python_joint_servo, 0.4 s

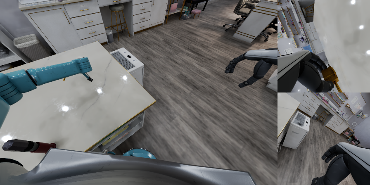R joints 61 80 -29 127 78 -80 33, 450 -340 275, -1 0 -100, 98 17 -1, 59, tips 15 10 124, 21 84 125, 4 84 125. L joints 78 51 -87 87 12 -95 34, 561 508 123, -26 85 -46, -96 -27 4, 37, tips 15 -21 124, 21 -73 125, 4 -73 125. Torso joints 251. Base. Camera 162 8 534, 57 6 -82, 10 -100 0
right.servo_j([1.058, 1.404, -0.512, 2.215, 1.365, -1.394, 0.572])
right.gripper.move(0.059)
right.move_thumb(0.015, 0.010, 0.124)
right.move_index(0.021, 0.084, 0.125)
right.move_middle(0.004, 0.084, 0.125)
left.servo_j([1.356, 0.894, -1.517, 1.510, 0.215, -1.662, 0.598])
left.gripper.move(0.037)
left.move_thumb(0.015, -0.021, 0.124)
left.move_index(0.021, -0.073, 0.125)
left.move_middle(0.004, -0.073, 0.125)
torso.move(0.251)
base.move(0.000, 0.000, 0.000)

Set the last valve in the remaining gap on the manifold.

right.servo_j([1.054, 1.408, -0.512, 2.213, 1.365, -1.387, 0.569])
left.servo_j([1.357, 0.890, -1.517, 1.507, 0.215, -1.665, 0.596])
left.gripper.move(0.022)
left.move_thumb(0.015, -0.043, 0.119)
left.move_index(0.021, -0.059, 0.122)
left.move_middle(0.005, -0.063, 0.122)
base.move(-0.030, 0.000, 0.183)
